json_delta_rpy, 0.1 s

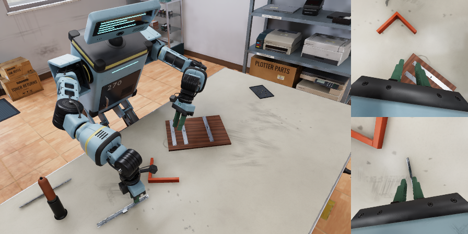R 639 -380 41, -10 2 -100, 98 -19 -10, 16. L 551 -31 133, -1 -46 -89, -96 24 -12, 30. Base. Camera 1196 -687 851, -57 57 -59, 73 68 -5

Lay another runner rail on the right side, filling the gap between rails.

{"right": {"position": {"x": 1.0, "y": 0.7, "z": -7.1}, "rotation": {"roll": -0.4, "pitch": -1.6, "yaw": 0.0}}}
